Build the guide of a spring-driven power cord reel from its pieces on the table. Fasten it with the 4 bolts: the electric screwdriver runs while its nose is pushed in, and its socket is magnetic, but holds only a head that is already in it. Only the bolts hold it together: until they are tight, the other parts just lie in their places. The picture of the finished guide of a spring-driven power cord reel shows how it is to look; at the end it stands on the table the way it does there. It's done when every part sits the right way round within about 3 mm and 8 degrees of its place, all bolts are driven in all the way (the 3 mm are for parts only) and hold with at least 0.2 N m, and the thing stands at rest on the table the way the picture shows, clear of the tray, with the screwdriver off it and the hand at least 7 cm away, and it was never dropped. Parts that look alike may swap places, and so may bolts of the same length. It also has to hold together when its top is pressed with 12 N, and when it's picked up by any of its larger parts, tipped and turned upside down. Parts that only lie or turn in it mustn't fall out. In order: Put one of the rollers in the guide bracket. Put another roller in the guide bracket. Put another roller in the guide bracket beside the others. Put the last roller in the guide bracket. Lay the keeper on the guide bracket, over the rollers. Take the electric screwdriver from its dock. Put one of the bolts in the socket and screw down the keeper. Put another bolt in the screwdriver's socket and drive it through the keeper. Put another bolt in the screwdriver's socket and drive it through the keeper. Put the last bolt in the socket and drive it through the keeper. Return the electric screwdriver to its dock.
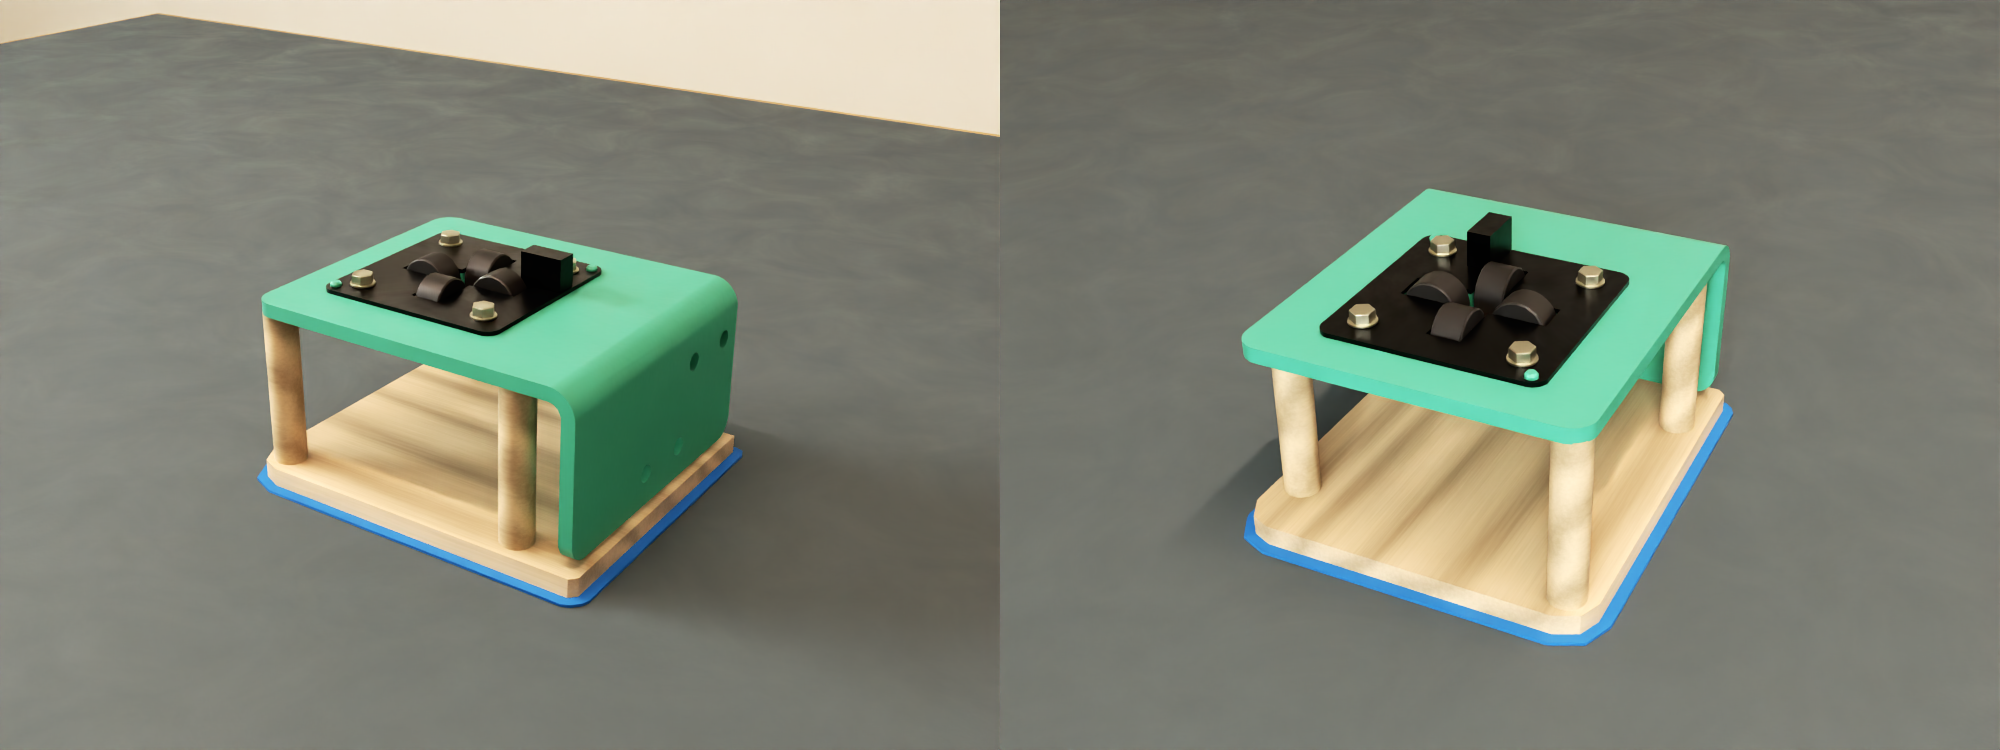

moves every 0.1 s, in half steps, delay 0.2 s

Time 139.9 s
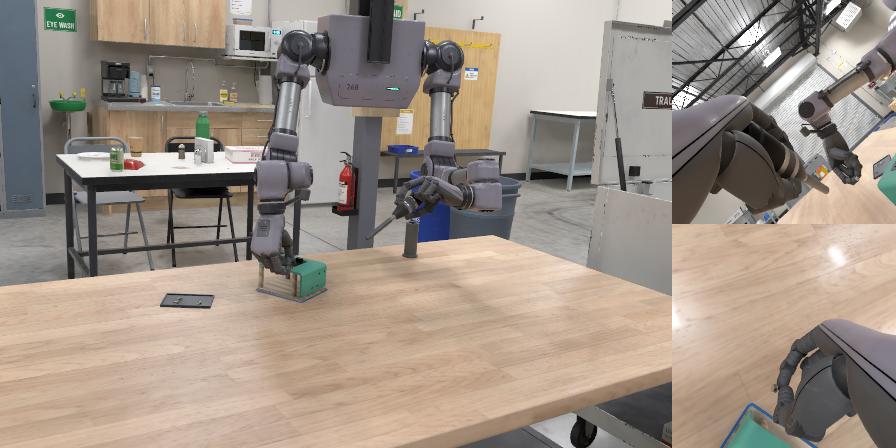C513 R484616627536584542475551418000t515540608i521552610m505544567r488541560l473539554e468569708 L545584646425551459553585509025t514472624i522432625m505432625r488457556l472460551e578572743

R591484493523442492500 L488530486494498510500
R591484493520444496500 L494514494
R578486493517454498500t501503499 L501502497
R555490498512466498500 L501500502500500500500
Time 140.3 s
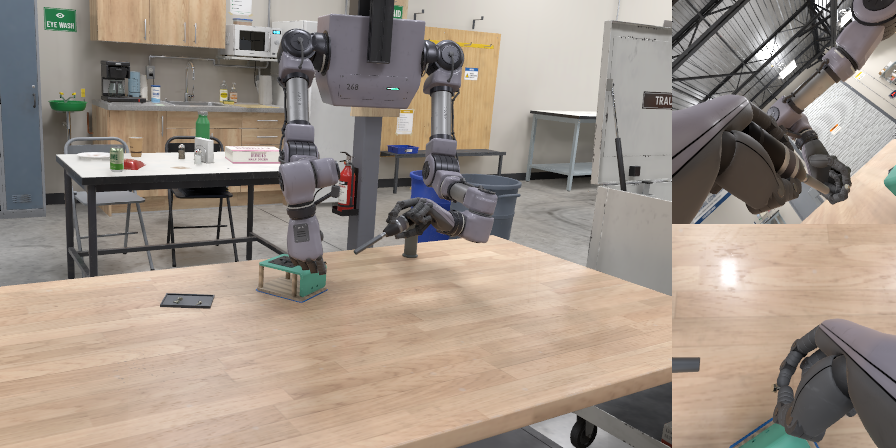C513 R502612626517573566514565425000t515540608i521552609m505544567r488541560l473539554e483558693 L541591643422542455545589506025t514472624i522432625m505432625r488457556l472460551e579570739

R534494500509478500500
R515498499503488501500 Lt505469487
R504498500500496500500 L500500500
R500500500
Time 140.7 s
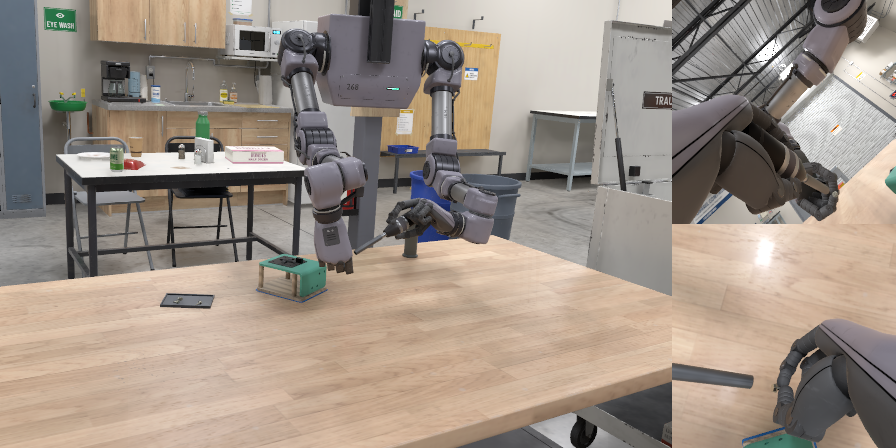C513 R511610626504568573527569433000t515540608i521552609m505544567r488541560l473539554e490550686 L541591643422542455545589506025t514472624i522432625m505432625r488457556l472460551e579570739

hold
hold
hold
hold
hold
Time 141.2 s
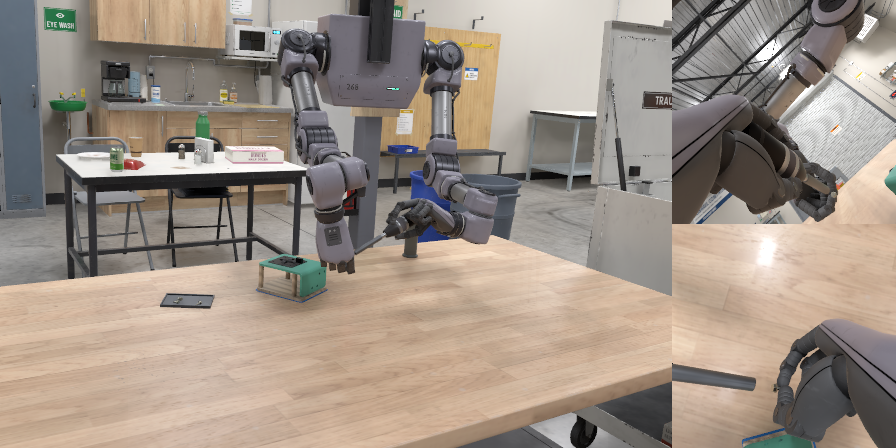C513 R511610626504568573527569433000t515540608i521552609m505544567r488541560l473539554e490550686 L541591643422542455545589506025t515472624i522432625m505432625r488457556l472460551e579570739

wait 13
R502496499
R504492500
R510488502
R511490503
R510494506
